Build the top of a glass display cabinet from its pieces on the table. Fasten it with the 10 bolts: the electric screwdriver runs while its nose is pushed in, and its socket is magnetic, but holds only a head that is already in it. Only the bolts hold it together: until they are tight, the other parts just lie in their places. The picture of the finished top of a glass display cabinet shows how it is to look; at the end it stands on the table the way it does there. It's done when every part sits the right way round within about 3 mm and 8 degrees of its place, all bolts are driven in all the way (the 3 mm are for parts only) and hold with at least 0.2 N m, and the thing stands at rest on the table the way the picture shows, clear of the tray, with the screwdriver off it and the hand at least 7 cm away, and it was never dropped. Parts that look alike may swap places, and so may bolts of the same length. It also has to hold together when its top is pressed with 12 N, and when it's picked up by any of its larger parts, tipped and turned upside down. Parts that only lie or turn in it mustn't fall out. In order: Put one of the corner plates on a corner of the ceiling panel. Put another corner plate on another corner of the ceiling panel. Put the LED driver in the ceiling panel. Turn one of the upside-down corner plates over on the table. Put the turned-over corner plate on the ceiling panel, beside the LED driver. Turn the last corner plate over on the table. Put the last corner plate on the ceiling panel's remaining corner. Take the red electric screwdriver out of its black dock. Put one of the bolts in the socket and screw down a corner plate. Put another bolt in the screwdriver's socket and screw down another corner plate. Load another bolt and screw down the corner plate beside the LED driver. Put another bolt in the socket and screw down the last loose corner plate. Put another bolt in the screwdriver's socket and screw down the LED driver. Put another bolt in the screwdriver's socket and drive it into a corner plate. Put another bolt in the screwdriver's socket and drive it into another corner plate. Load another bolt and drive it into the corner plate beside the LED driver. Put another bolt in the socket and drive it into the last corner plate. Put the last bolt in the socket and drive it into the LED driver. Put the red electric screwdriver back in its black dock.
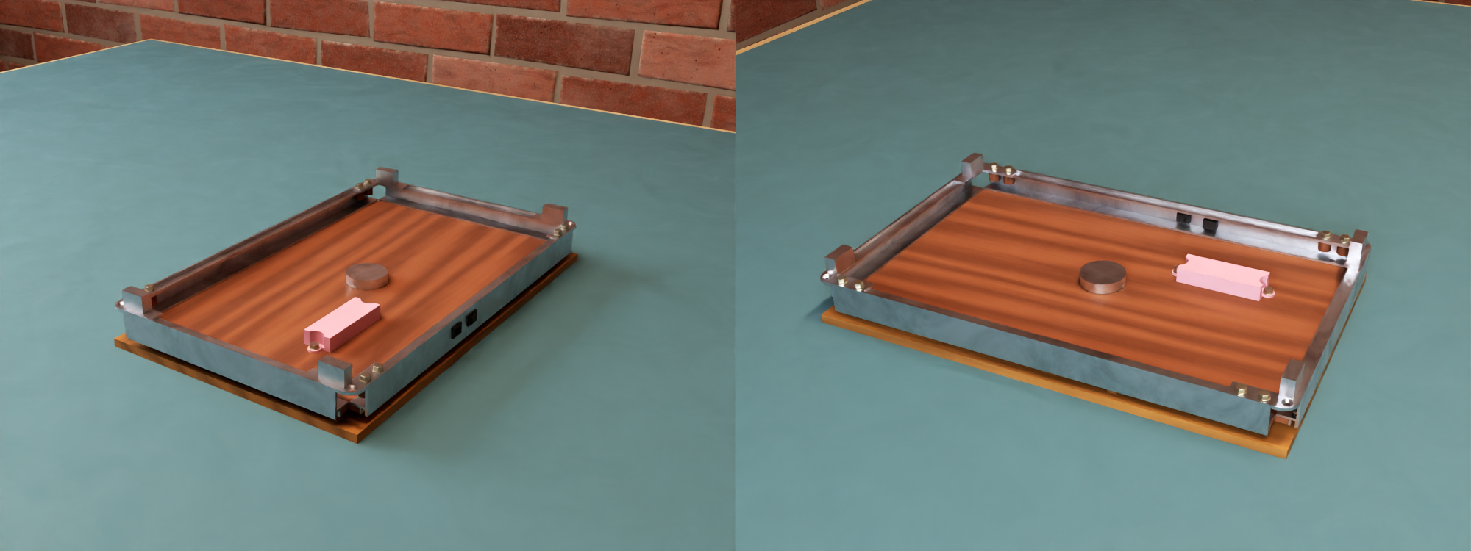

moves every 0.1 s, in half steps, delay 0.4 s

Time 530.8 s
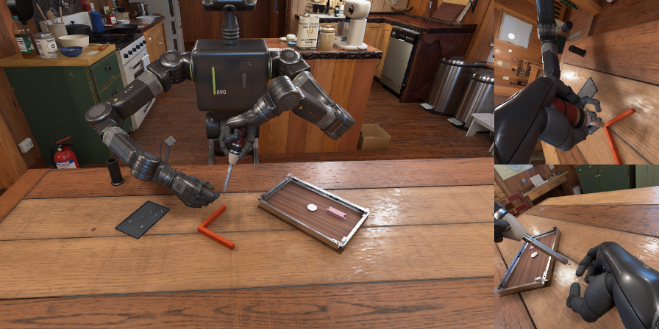C532 R478634427572555543551501414003t518533606i518561608m506543574r490540566l478539559e377597482 L493602433479591466591506458026t514475624i523435625m505434625r490456556l478458551e577596476

R605502508490504517500 L608500492512464497500
R604504510490506517500 L606502491512464497500
R604502510490506517500 L604504492513464495500
R605502508492506516500 L602504491513464495500
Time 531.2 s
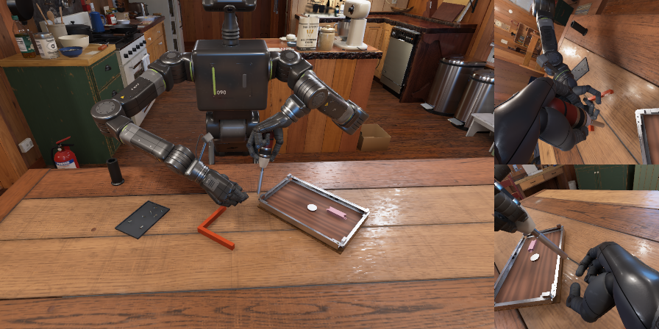C532 R500636427566565537549501413003t518533606i518561608m506543574r490540566l478539559e389589469 L515604431492595469599503483026t514475624i523435625m505434625r490456556l478458551e591595485

R606500506492504516500 L601500493512464497500
R605502508490504515500e616500489 L603500494512464497500
R603504507490504517500 L603500494513464500500
R604506505490504517500e624506506 L602502491513464502500
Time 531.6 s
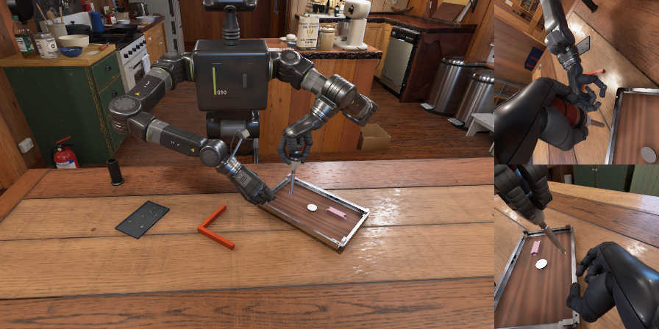C532 R521637429558575531546501411003t518533606i518561608m506543574r490540566l478539559e408585460 L537606429500597477600501508026t514475624i523435625m505434625r490456556l478458551e601592495

R599508505490504517500e621530520 L602504491513464502500
R596506508490504515500e618532532 L602506491513464502500
R584502509491504514500 L602502491513464502500
R569502509493504510500 L596504490512466503500
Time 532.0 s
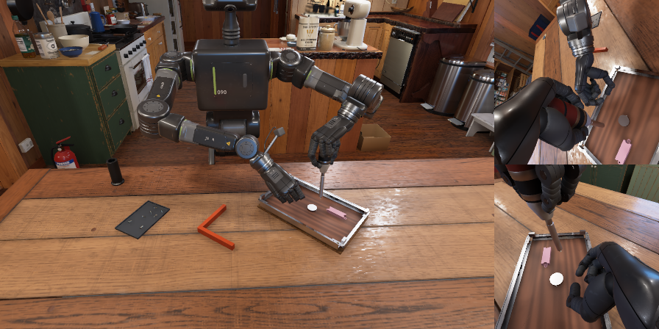C532 R542638430550583526544501410003t518533606i518561608m506543574r490540566l478539559e430585458 L558607428506599487595499533026t514475624i523435625m505434625r490456556l478458551e608589503

R543514503495502506500 L587504490510472503500
R520524501 L568510493506478501500
R503520499 L539520497505486498500m501512495
L515526501
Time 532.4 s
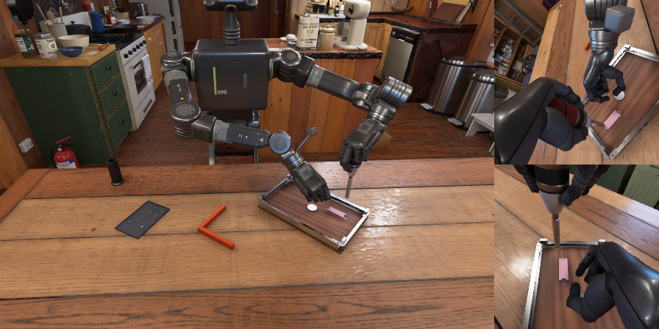C532 R561640431541589520542500409003t518533606i518561608m506543574r490540566l478539559e453589462 L579609426506600497584497555026t514475624i523435625m505434625r490456556l478458551e612586509

L501518503
L498504504498500499500
hold
hold
